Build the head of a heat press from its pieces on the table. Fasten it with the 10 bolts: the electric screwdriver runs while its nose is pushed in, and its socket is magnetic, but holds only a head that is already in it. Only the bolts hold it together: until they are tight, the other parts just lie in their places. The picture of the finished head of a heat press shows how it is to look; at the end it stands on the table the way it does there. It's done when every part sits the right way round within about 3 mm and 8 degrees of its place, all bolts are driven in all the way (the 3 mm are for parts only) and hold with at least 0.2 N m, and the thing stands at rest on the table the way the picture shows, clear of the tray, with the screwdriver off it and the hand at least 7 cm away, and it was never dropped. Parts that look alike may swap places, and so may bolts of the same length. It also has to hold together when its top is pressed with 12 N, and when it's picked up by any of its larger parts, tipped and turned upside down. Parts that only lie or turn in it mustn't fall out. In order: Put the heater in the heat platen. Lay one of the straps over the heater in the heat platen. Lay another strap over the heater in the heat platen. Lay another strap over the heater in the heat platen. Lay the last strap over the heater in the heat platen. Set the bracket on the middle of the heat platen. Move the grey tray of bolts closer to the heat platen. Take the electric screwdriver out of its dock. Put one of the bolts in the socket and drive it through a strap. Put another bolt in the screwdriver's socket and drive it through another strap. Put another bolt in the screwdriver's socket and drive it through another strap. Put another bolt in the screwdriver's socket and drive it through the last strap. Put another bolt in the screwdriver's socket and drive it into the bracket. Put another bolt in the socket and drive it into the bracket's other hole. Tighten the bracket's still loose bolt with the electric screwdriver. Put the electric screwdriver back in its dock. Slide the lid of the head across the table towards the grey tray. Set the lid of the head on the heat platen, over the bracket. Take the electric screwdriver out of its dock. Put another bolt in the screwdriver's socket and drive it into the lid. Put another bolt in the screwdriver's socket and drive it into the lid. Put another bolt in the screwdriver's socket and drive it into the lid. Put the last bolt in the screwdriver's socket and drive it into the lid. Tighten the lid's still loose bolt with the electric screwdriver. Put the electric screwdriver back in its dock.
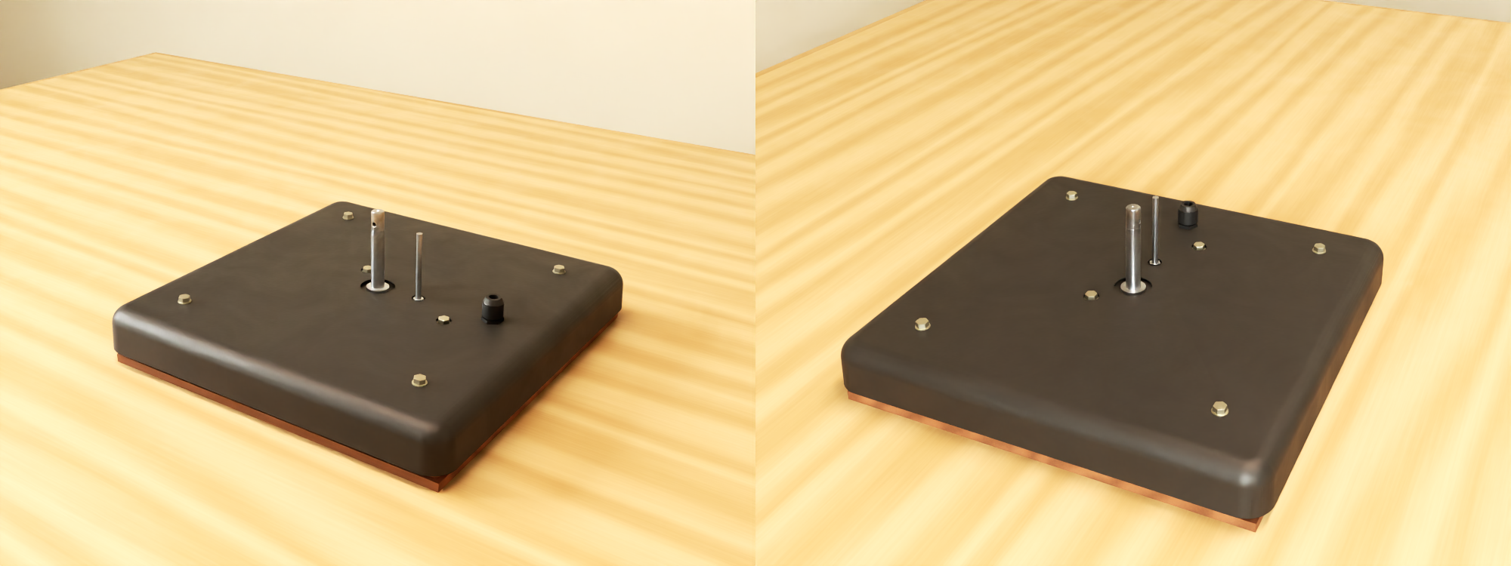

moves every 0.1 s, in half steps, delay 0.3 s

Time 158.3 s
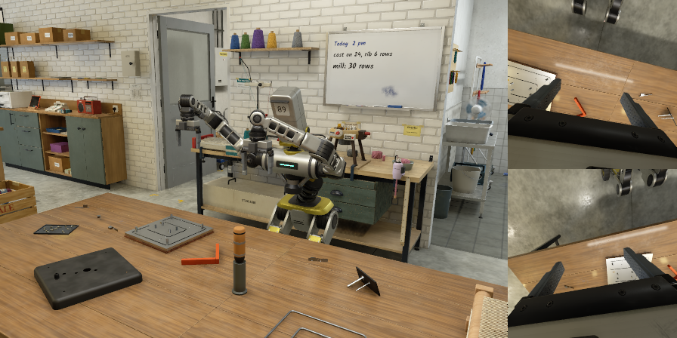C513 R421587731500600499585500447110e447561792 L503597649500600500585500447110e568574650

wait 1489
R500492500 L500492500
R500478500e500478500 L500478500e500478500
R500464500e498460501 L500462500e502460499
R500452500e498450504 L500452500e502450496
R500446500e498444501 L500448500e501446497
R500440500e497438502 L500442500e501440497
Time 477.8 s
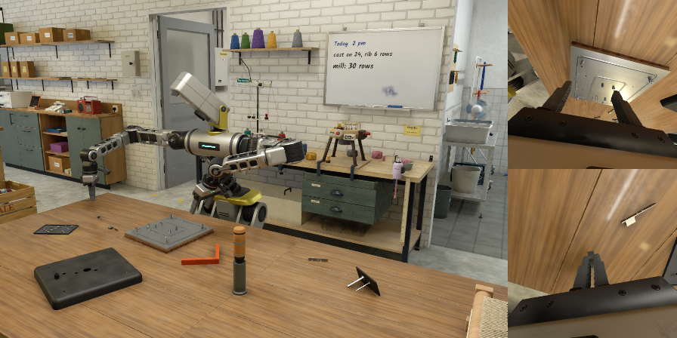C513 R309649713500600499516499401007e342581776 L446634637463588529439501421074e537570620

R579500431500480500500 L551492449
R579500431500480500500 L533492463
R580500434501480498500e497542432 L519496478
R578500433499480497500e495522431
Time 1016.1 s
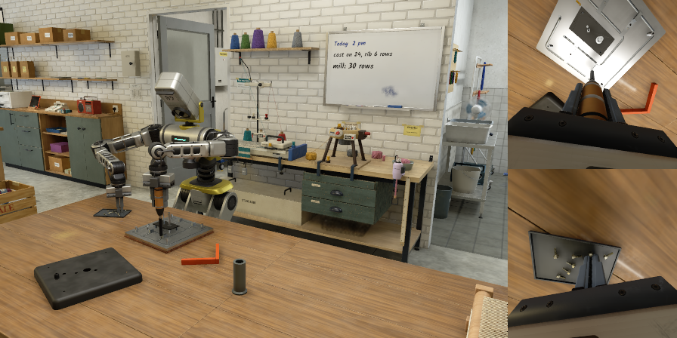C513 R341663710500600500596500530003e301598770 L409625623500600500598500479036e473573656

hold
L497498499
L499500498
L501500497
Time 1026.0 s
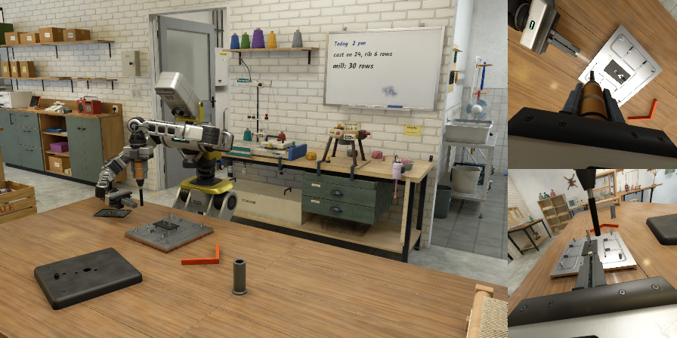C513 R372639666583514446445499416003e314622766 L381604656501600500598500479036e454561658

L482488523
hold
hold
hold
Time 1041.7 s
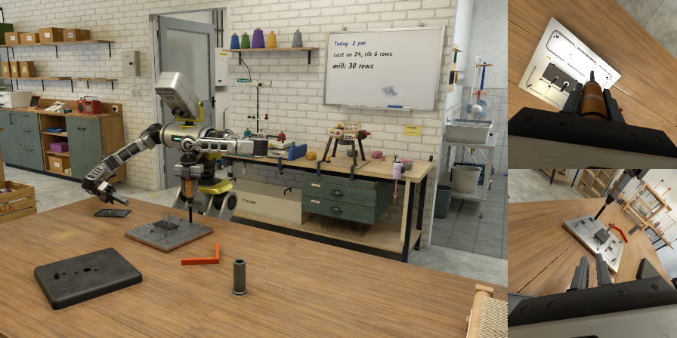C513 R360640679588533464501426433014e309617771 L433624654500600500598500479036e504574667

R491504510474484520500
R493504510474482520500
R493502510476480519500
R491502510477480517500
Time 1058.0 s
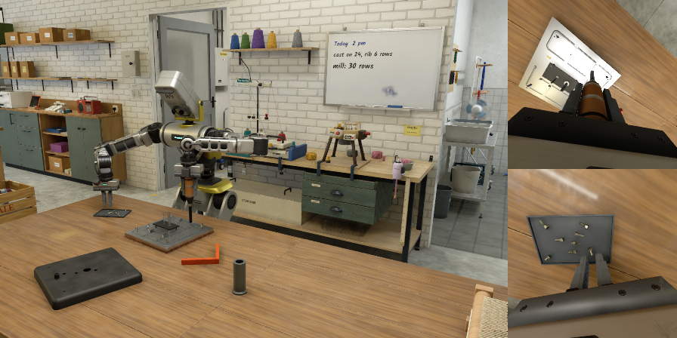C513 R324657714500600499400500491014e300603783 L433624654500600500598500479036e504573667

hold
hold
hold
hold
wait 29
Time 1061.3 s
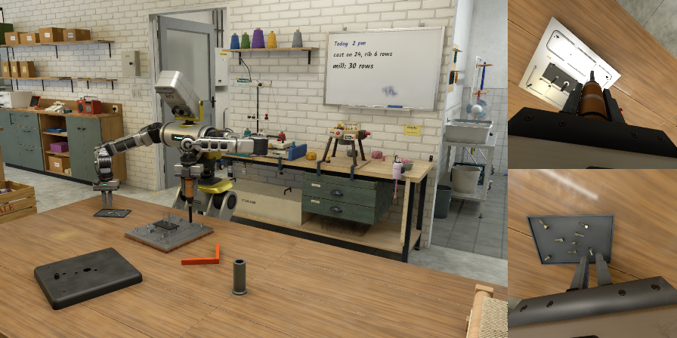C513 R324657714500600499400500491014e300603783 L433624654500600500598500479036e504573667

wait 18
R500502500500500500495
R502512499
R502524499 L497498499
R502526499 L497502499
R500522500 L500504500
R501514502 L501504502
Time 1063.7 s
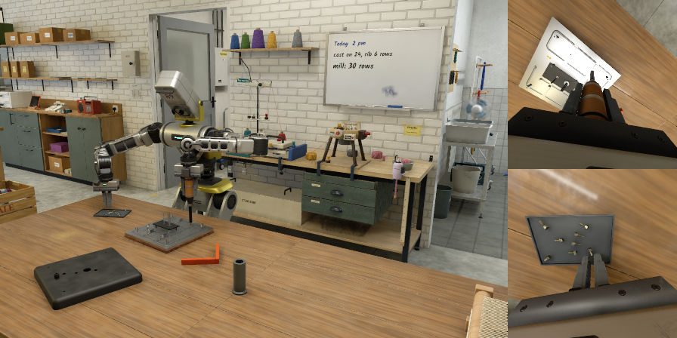C513 R325658714500600499400500491009e300603782 L433624654500600500598500479036e504573667

R501506502500500500492 L500502500
L499502498
hold
hold
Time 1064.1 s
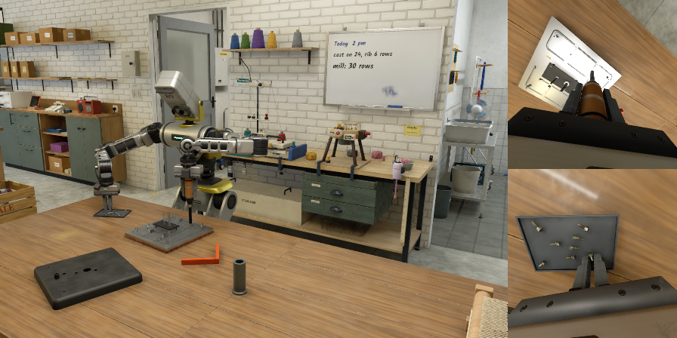C513 R325663714500600499400500491008e301605783 L433625654500600500598500479036e504574667

L500500500
hold
L501500502
hold
L501500502
hold
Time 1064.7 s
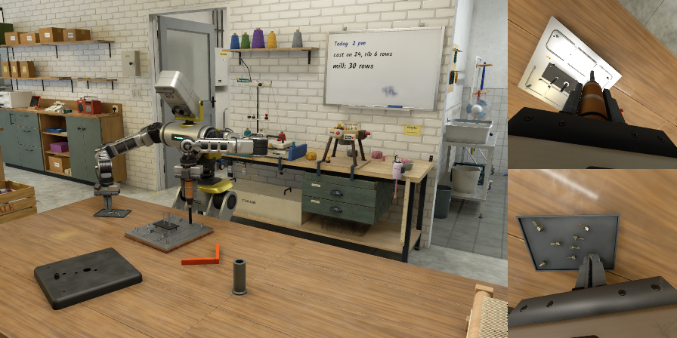C513 R325663714500600499400500491003e301605783 L433625654500600500598500479036e504574667

L498502501
L496502500
hold
L497502499
L498502496
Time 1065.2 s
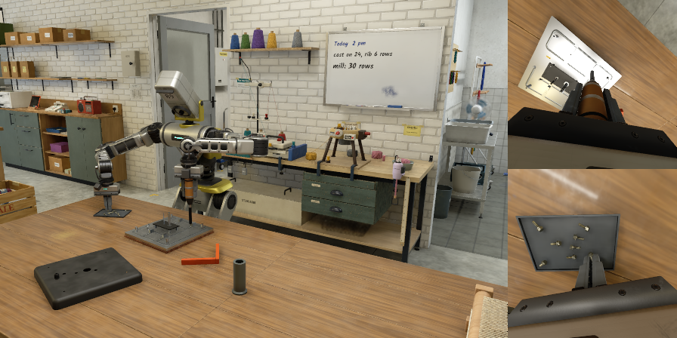C513 R325663714500600499400500491003e301605783 L433625654500600500598500479036e504574667

L499504498
L500506500
L501502502
hold
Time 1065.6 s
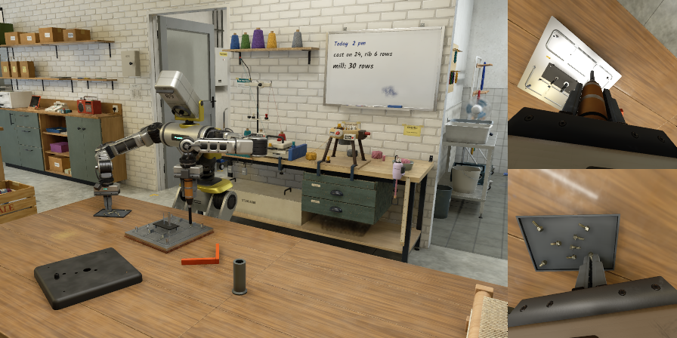C513 R325663714500600499400500491003e301605783 L433625654501600501598499479036e503574667

hold
hold
hold
hold
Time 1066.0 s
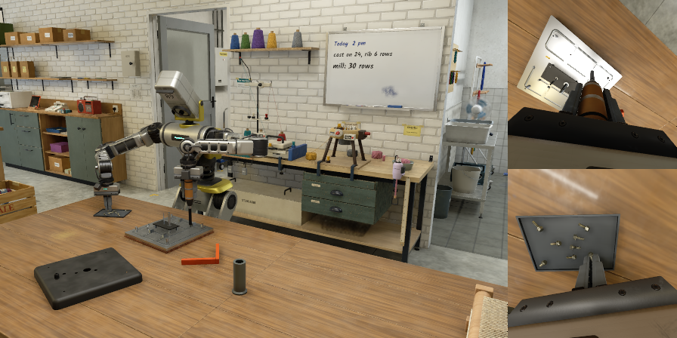C513 R325663714500600499400500491003e301605783 L433626654500600500598500479036e503574667

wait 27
R498494501 L500500500
R499476498 L500502500
R502458495499504498500 L500504500
R504446494502512495500 L501506502
R507452495504520494500 L501506502
R512476493505526491500 L500508500
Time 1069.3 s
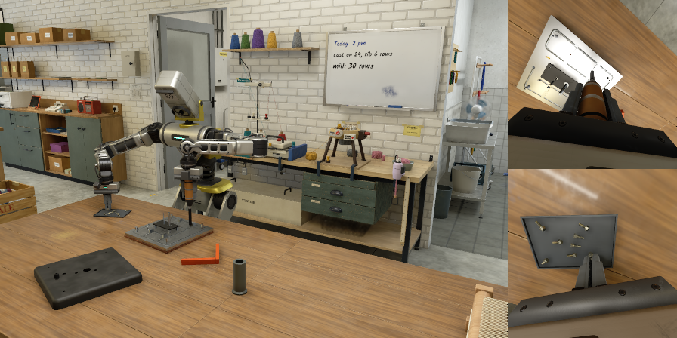C513 R325659714500600499400500491003e301604782 L433626654500600500598500479036e503574667

R513494490506532489500 L502510499
R513498490506534489500
R515498489506534489500
R515498489506534489500e502500490 L500508500
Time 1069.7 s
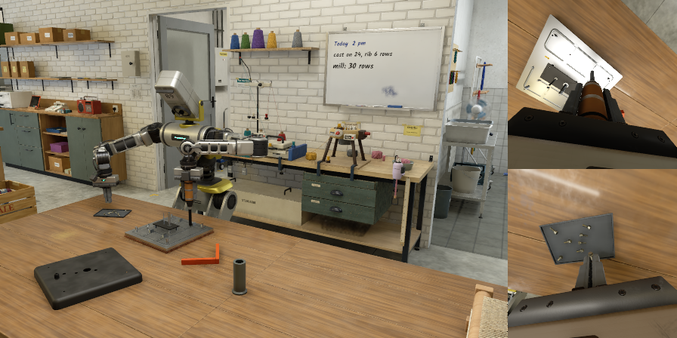C513 R327651712506600502401506508003e300602780 L433627654500600500598500479036e504574667

R514498487506534489500
R514498487504534489500
R515498489504532489500
R512498488506532489500
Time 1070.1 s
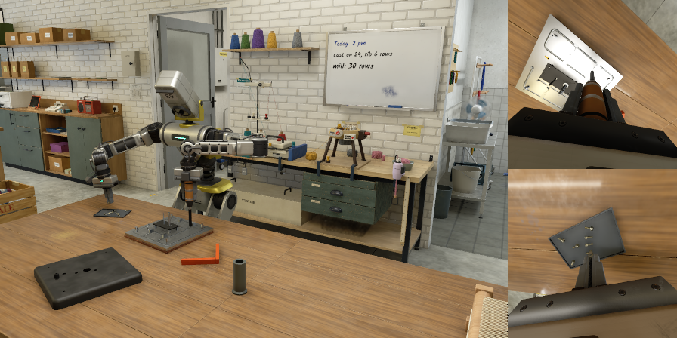C513 R330651710516599503407513535003e301603777 L433628654500600500598500479036e504575667

R512498488506534489500 L501508502
R512498488506534489500
R514498487505534487500 L500508500
R514498487506532489500
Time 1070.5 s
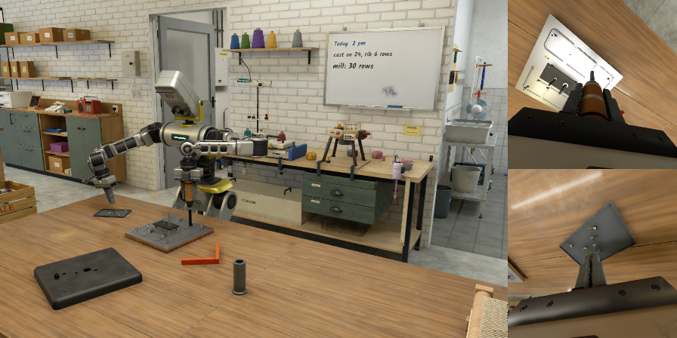C513 R333650708525597502421519558003e302604776 L433628654500600500598500479036e504574667

R514498487506532489500 L500508500
R514498487508534488500
R512498488510532489500
R510496489510532489500 L500508500
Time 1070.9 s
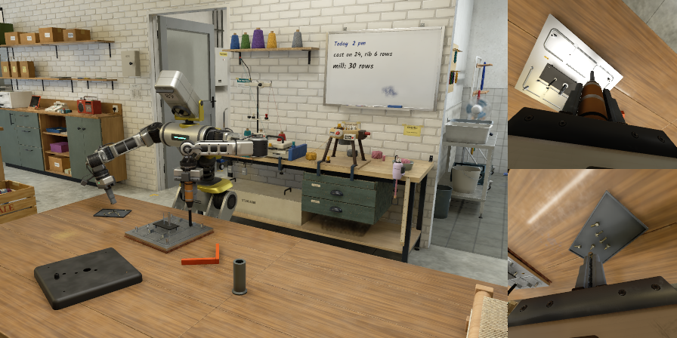C513 R336650705534594499440523577003e303606776 L433628654500600500598500479036e503575667

R510498489512532488500
R513498490514530487500 L500508500
R515498489515530489500
R514496487517530488500 L501508502
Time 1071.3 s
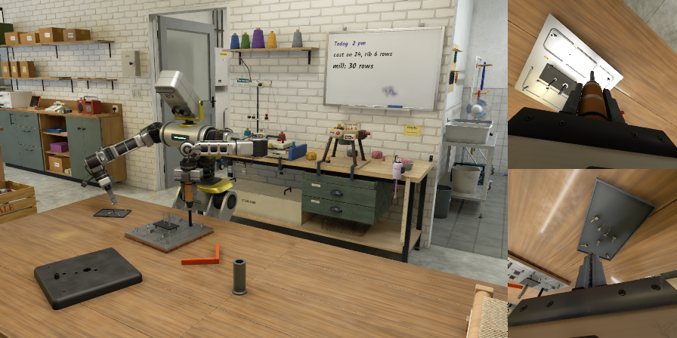C513 R339649702542591496464521591003e304607775 L433628654500600500598500479036e503575667

R512496488516528486500
R512498488516528486500 L500508500
R513498490517528488500e499500494
R513498490517528488500
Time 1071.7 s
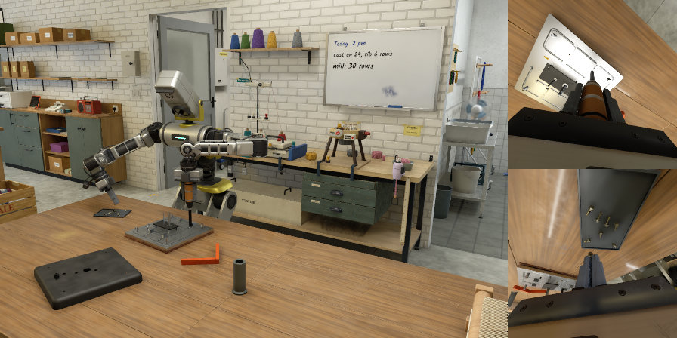C513 R341649700548587496485513598003e305609773 L433629654500600500598500479036e503575667

R510498489517530488500
R510496489516530486500
R512496488516528486500
R512496488518528487500
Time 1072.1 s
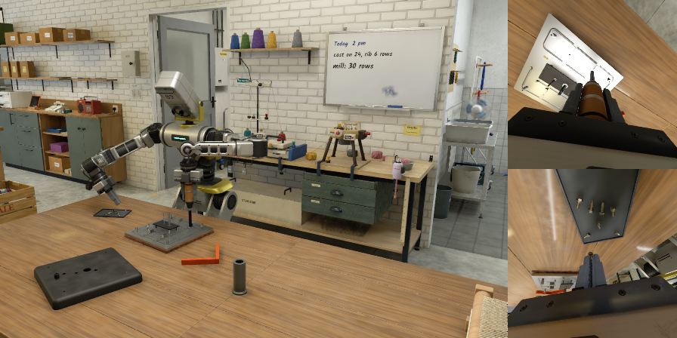C513 R344648698556583496507500600003e305610772 L433629654500600500598500480036e503575667

R512496488518530487500
R510496489516530486500
R510498489516528486500
R511498486517528488500
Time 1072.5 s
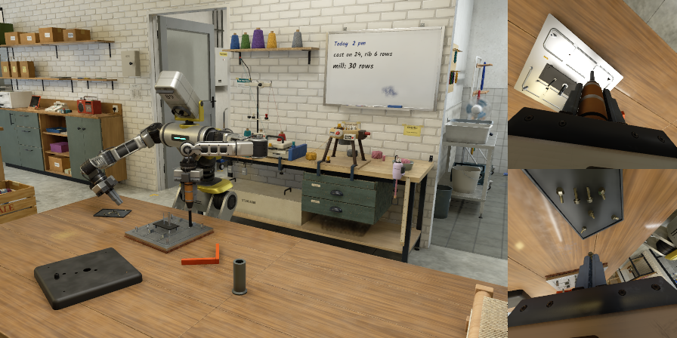C513 R347647695563577492531483593003e306611771 L433629654500600500598500480036e503575667

R511498486518528487500
R512498488520526487500
R512496488520524487500
R512496488522524486500
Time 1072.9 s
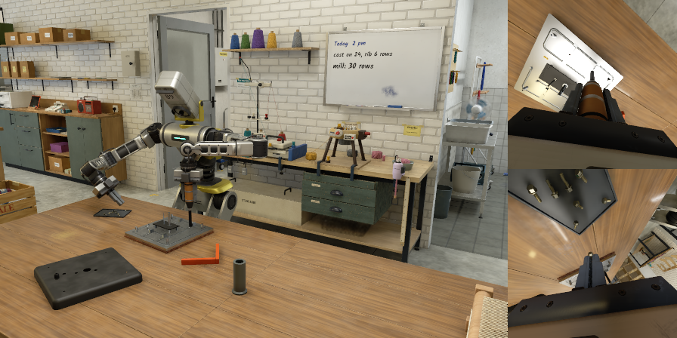C513 R349646693568572488547470583003e307613771 L433629654500600500598500480036e503575667

R512498488521524484500
R510498489523524483500
R510498489524522485500
R510496489524520485500
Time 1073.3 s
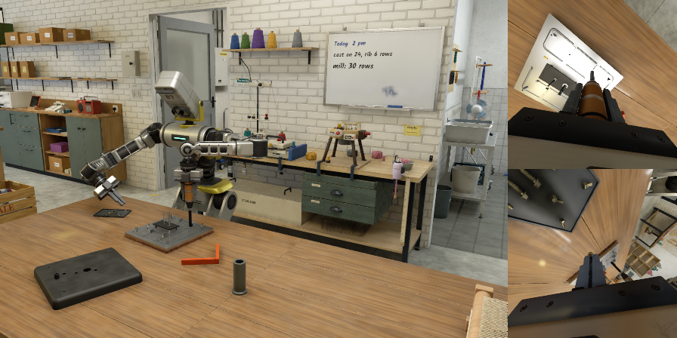C513 R352646690574566485558450564003e308614770 L433629654500600500598500480036e503575667

R510496489524520485500e501498493
R510496487524522485500
R510498487524522485500
R510498489523522483500
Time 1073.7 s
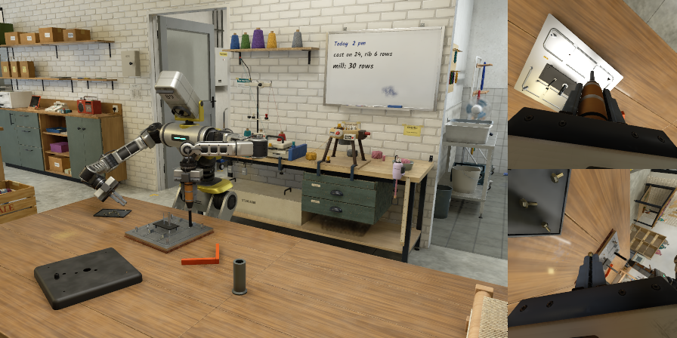C513 R354645688578560484560435546003e309615769 L433629654500600500598500480036e503575667

R510498489523522483500
R510496489524522485500
R510496489524522485500
R510496489524522485500
